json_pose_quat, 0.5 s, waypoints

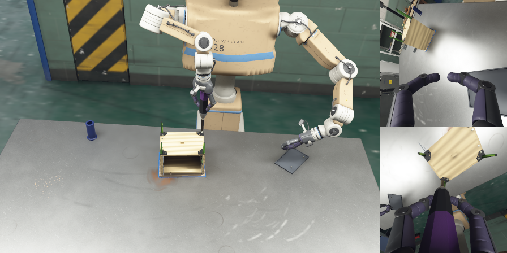R 342 -109 306, -6 3 -100, -55 -84 1, 26, tips 0 -26 145, 0 17 146. L 368 254 107, 4 -83 -56, -56 44 -70, 13, tips 0 15 130, 0 -14 130. Base. Camera 1726 -138 1416, -75 -1 -66, -4 100 3
{"right": {"position": [0.342, -0.109, 0.306], "rotation": [0.007, -0.958, 0.284, 0.035], "gripper": 0.026, "thumb": [0.000, -0.026, 0.145], "index": [0.000, 0.017, 0.146]}, "left": {"position": [0.368, 0.254, 0.107], "rotation": [0.123, 0.269, -0.840, 0.455], "gripper": 0.013, "thumb": [0.000, 0.015, 0.130], "index": [0.000, -0.014, 0.130]}, "base": [0.000, 0.000, 0.000]}

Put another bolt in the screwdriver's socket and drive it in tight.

{"right": {"position": [0.342, -0.109, 0.307], "rotation": [0.007, -0.958, 0.285, 0.036], "gripper": 0.011, "thumb": [0.000, 0.001, 0.135], "index": [0.000, -0.021, 0.123]}, "left": {"position": [0.388, 0.304, 0.072], "rotation": [0.067, 0.074, -0.989, 0.111], "gripper": 0.012}}
